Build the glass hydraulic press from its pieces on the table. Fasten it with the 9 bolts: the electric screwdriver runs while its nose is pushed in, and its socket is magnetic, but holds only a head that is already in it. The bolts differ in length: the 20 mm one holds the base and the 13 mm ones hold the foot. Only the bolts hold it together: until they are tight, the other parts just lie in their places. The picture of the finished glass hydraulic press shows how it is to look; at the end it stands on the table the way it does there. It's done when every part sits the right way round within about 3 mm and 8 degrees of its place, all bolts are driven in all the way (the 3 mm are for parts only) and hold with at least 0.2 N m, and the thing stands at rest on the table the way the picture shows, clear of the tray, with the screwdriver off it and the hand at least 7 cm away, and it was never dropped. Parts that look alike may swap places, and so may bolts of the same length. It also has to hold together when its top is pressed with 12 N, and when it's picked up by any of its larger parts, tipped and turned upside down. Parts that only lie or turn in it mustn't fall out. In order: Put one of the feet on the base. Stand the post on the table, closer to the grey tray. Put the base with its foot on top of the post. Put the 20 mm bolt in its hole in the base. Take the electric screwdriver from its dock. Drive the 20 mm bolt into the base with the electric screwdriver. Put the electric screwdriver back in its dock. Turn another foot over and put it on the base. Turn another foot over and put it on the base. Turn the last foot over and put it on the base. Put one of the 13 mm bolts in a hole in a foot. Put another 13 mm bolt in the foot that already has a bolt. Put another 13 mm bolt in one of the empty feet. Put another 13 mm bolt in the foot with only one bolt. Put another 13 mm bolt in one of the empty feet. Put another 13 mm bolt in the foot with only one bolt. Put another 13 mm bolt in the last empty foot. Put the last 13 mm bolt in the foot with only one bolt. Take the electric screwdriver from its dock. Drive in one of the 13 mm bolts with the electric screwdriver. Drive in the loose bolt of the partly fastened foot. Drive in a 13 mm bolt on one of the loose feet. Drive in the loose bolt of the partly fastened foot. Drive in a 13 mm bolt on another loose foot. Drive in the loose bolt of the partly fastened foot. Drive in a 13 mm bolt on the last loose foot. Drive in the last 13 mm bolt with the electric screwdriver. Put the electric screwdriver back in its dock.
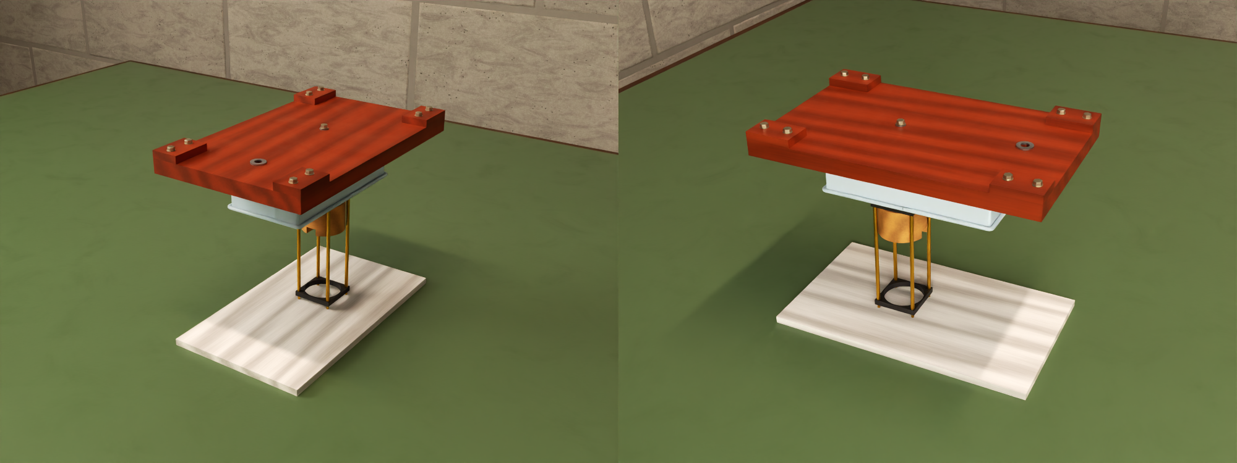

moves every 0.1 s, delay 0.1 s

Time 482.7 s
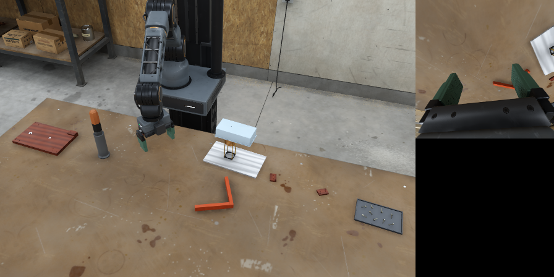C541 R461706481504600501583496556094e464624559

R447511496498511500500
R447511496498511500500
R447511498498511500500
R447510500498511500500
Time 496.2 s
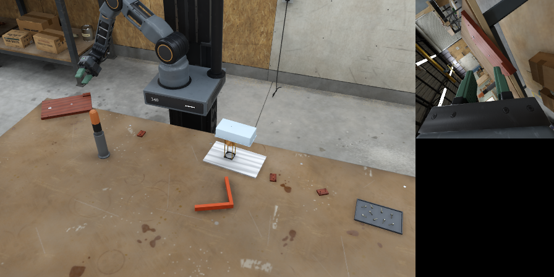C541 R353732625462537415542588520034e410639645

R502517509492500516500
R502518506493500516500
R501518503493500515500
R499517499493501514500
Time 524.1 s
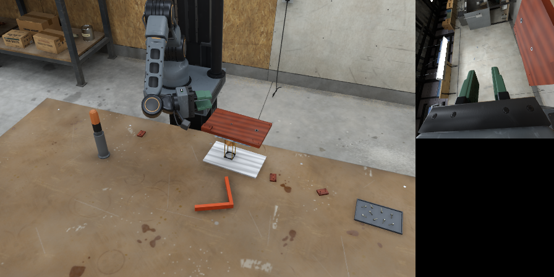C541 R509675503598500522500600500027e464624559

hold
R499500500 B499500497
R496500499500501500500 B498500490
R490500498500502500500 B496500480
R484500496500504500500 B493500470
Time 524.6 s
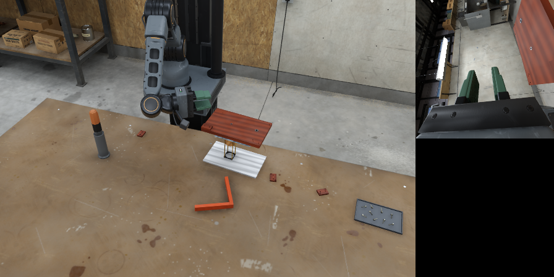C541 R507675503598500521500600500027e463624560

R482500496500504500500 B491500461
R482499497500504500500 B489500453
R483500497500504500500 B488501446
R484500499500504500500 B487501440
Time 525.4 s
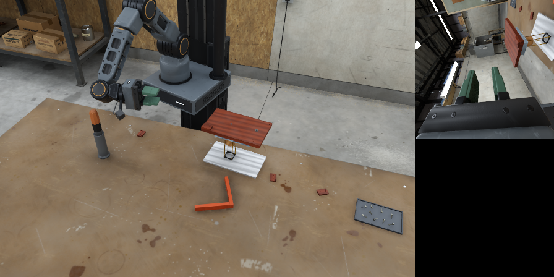C541 R461675508598500480500600500027e443624577

R490500502500502500500 B481502418
R493499502500502500500 B481502416
R496499502 B481502416
B481502418
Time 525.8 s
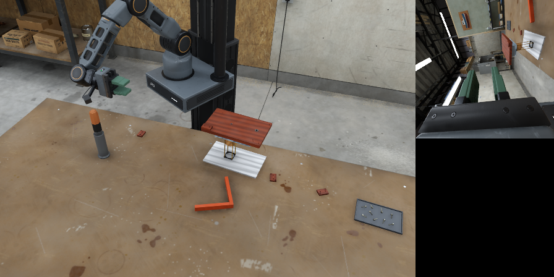C541 R432675523589500455500600500027e434624594

B480502418
R502500500 B481502421
R503500498 B482502424
R504500496500499500500 B484501429
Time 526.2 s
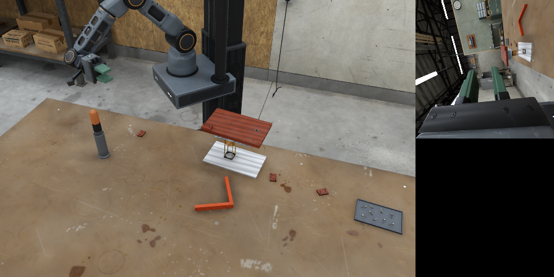C541 R412675544575500434500600500027e431623612

R506500494500498500500 B485501434
R507500493500498500500 B486501439
R508500492500498500500 B487501446
R509500491500497500500 B489501453
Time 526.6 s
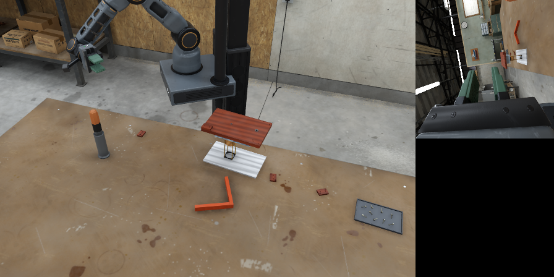C541 R401675561562500422500600500027e432623625

R509500489500497500500 B491501461
R510500488500496500500 B493501469
R511500487500496500500 B495501479
R511500486500496500500 B497501487
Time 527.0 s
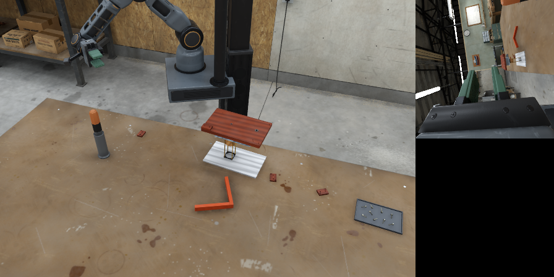C541 R399675569557500418500600500027e434624631

R511500486500496500500
R510500487500496500500 B494501499
R508500490 B486501500
R507499495500499500500 B476501501
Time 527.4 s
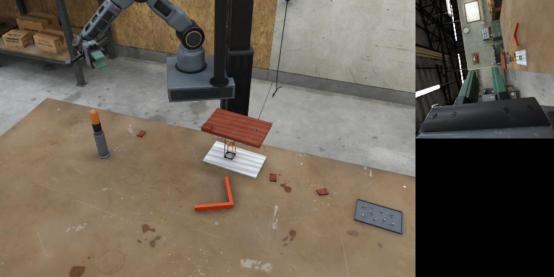C541 R403675566559500420500600500027e436624629

R505499497500499500500 B468500504
R503500497 B460500506
R503500497500499500500 B452500505
R501500500 B445500503
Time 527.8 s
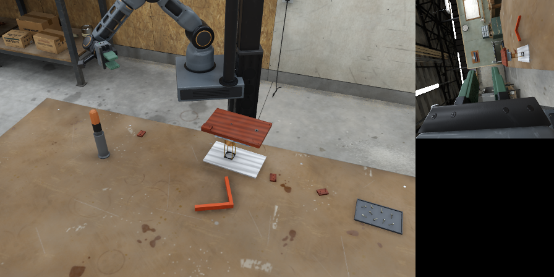C541 R417675566561500420501600500027e450624630

B439500503
B435500503
R500499501 B432499503
B430499503
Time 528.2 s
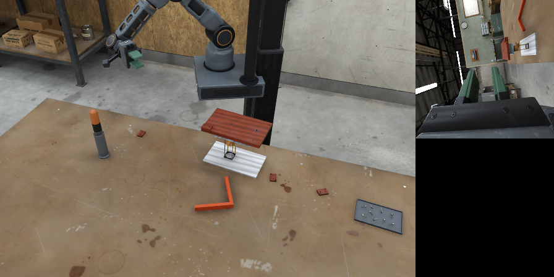C541 R443675568561500421501600500027e475624632

B429499502
R499500501 B429499501
R499500502500501500500 B431499501
B434499500
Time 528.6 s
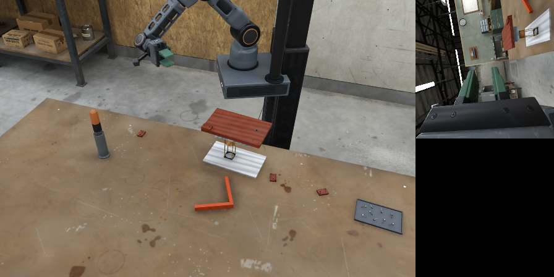C541 R473675571561500421501600500027e505624635

R499500502 B438500499
R498500501 B443500498
B448500499
R500500500 B455500500
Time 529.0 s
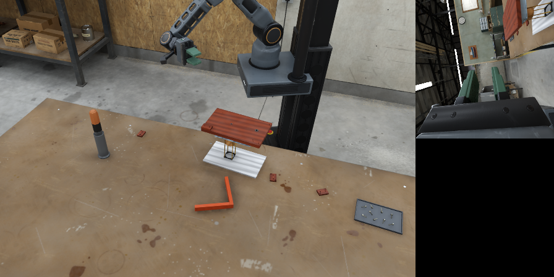C541 R499675574561500420501600500027e531624638

R501500499 B463500500
B472500500
B481500500
B491500499
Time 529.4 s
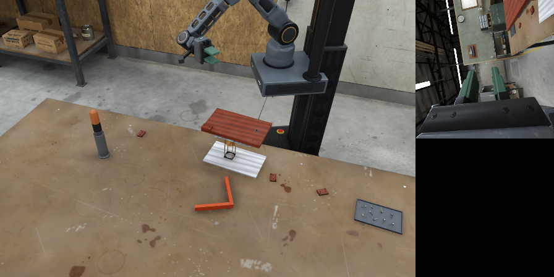C541 R516675576561500421501600500027e548624640

B497500501
R500501498 B500500508
R505500494500498500500 B500500517
R510500490500496500500 B501500528
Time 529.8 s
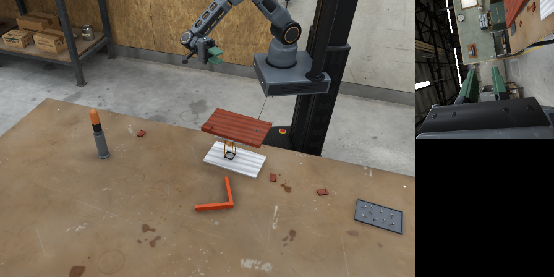C541 R519675575561500421501600500027e550624640

R512500487500496500500 B501500536
R513500487500496500500 B500500545
R514500489500496500500 B500500551
R514500490500496500500 B500500559
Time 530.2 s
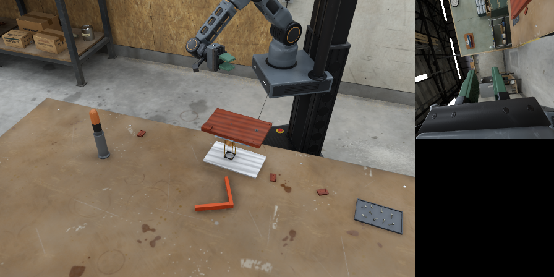C541 R530675563571500430501600500027e554624630

R513500491500497500500 B500500565
R512500493500497500500 B500500570
R511499495500497500500 B500500576
R510500495500498500500 B500500579
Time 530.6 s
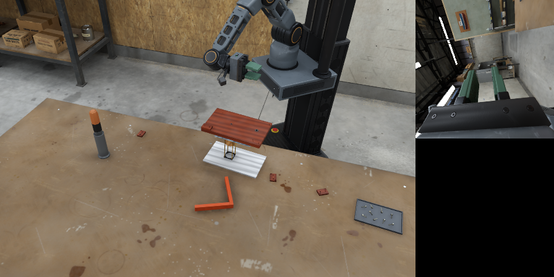C541 R559675545587500451501600500027e563624617

R509500496500498501500 B500500582
R507500498 B500500583
R505500499500499500500 B499500585
R504499500 B499500585
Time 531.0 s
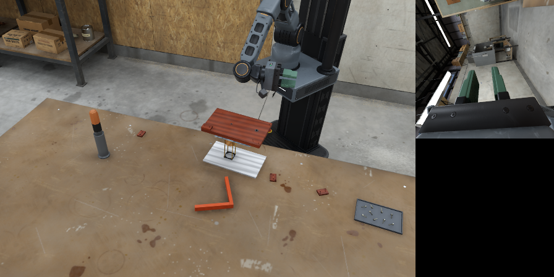C541 R592675534597500476500600500027e576624605

B500500584
R499500500 B500500581
R496500500 B500500577
R494500500500501500500 B500500573
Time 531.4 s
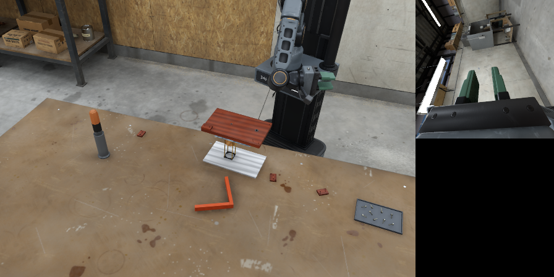C541 R624675533600500501500600500027e591624598

R492500499500502500500 B500500568
R490500498500502500500 B500500561
R488500498500503500500 B500500554
R487500497500503500500 B500500547
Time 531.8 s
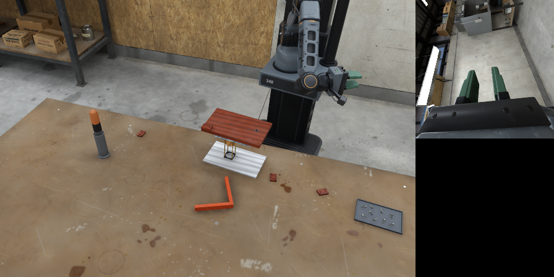C541 R647675537598500519500600500027e603624595

R486500496500503500500 B500500539
R485500495500503500500 B500500530
R483500495500504500500 B500500521
R482500495500504500500 B500500512
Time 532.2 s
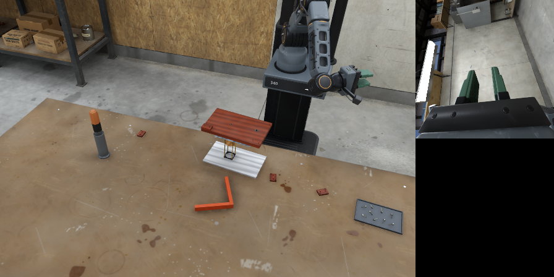C541 R656675540596500526500600500027e608624594

R483500494500504500500
R484500494500504500500
R488500496500503500500
R493500499
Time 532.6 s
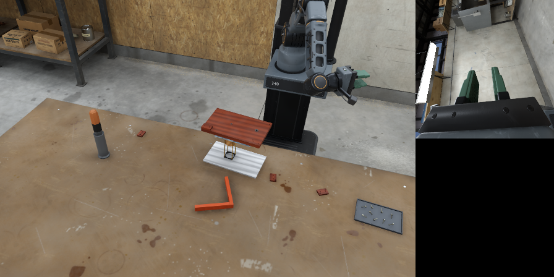C541 R652675538597500523500600500027e606624594

R497500499500501500500
hold
hold
hold
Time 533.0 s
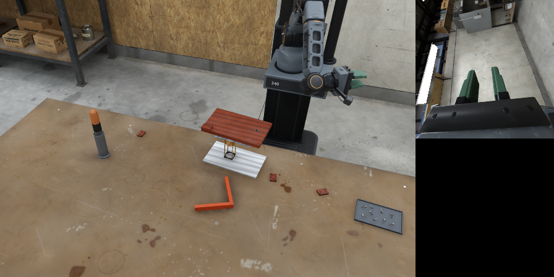C541 R649675537598500521500600500027e605624594

hold
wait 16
B506500500
B516500500
B529500500
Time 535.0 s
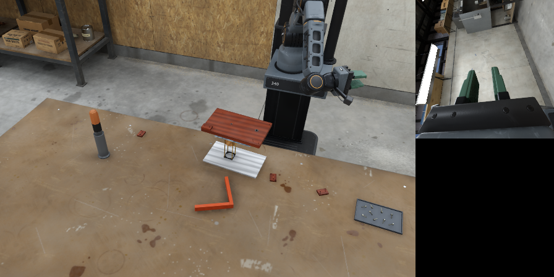C541 R649675536598500521500600500027e605624593

B539500500
B549500501
B556500501
R500500499 B562500501
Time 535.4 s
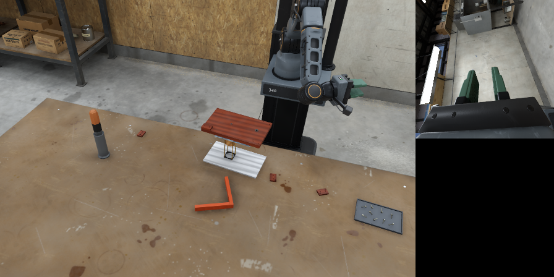C541 R643675519598500521500600500027e600624578

B566500501
R501500500 B568500502
B566500502
B563500501
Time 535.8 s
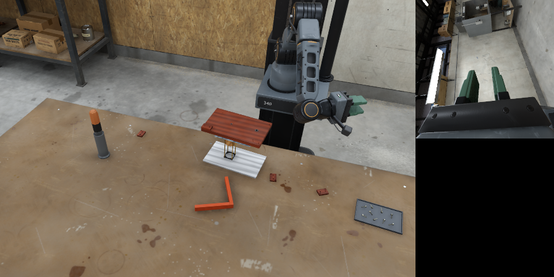C541 R635675493598500521500600500027e591624552

B558500501
B551500501
B541500501
B531500501
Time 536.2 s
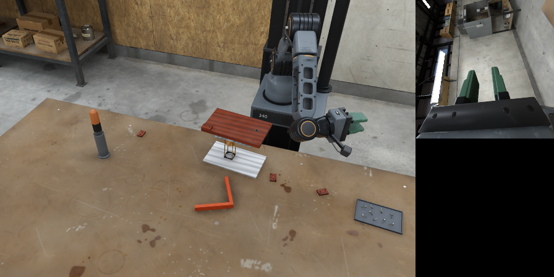C541 R628675470598500521500600500027e584624529

B519500500
R499499501
hold
hold
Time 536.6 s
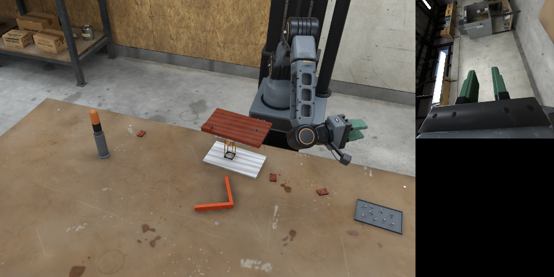C541 R625675464598500522500600500027e581624520

hold
hold
hold
hold
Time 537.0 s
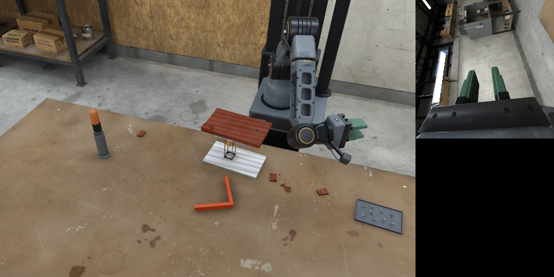C541 R625675464598500521500600500027e581624520

hold
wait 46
R501502498500500502500
R503506496501500505486
R506510494502500508500
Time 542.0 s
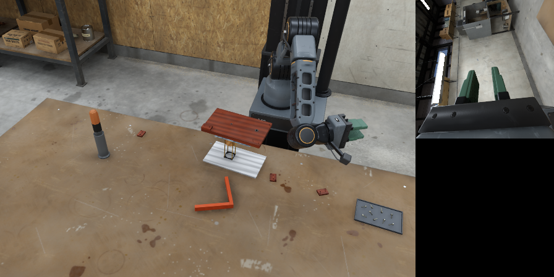C541 R626676464598502521498600500027e581624520

R508512492503500511500
R510514490503501513500
R511517489503501514500
R511519489504501515500
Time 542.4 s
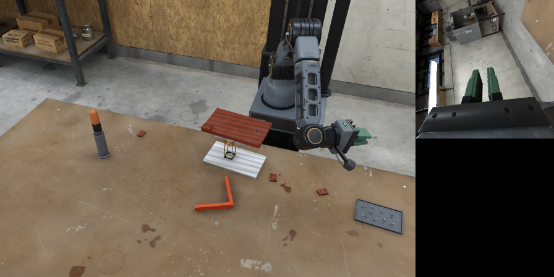C541 R629681460596517521481598505013e582625519

R511520489504501516500
R512521488504501517500
R512522488504501518500
R513523488504501519500
